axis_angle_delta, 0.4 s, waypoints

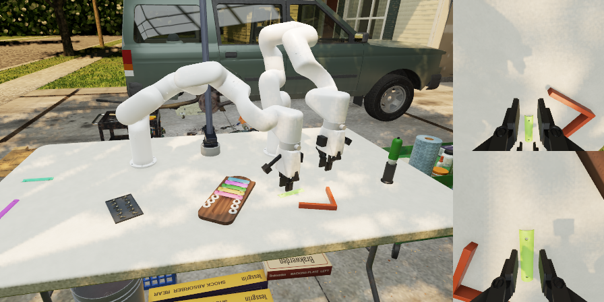R 440 238 813, 0 1 -100, -97 -25 0, 29. L 394 418 858, 1 -4 -100, 97 26 0, 25. Camera 1308 -144 1360, -90 16 -41, 17 99 0

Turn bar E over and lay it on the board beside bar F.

right position: 1.5 -4.9 -0.4; rotation: 0.94 0.16 0.29 1.7; gripper: 3.0
left position: 1.8 -7.1 -3.9; gripper: 3.0
